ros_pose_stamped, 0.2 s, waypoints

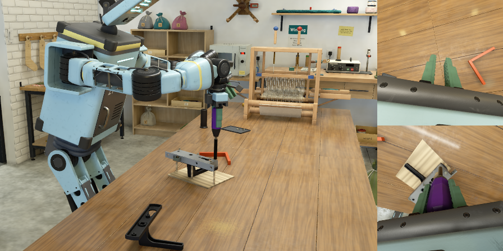R 548 -112 248, 1 0 -100, 50 -87 1, 33. L 538 351 275, 57 0 -82, -41 -87 -29, 17. Base. Camera 831 -1681 637, -24 94 -24, 97 24 1
right_pose: {position: {x: 0.5484, y: -0.1116, z: 0.2481}, orientation: {x: 0.966, y: 0.259, z: 0.006, w: 0.003}}
right_gripper: {position: 0.0335}
left_pose: {position: {x: 0.5381, y: 0.3513, z: 0.2752}, orientation: {x: -0.922, y: 0.247, z: -0.288, w: 0.079}}
left_gripper: {position: 0.0173}
base: {forward: 0.0000, left: 0.0000, turn_left: 0.000}

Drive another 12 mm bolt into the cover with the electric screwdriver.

right_pose: {position: {x: 0.5460, y: -0.1126, z: 0.2441}, orientation: {x: 0.966, y: 0.259, z: 0.006, w: 0.000}}
right_gripper: {position: 0.0000}
left_pose: {position: {x: 0.5384, y: 0.3512, z: 0.2753}, orientation: {x: -0.922, y: 0.247, z: -0.288, w: 0.079}}
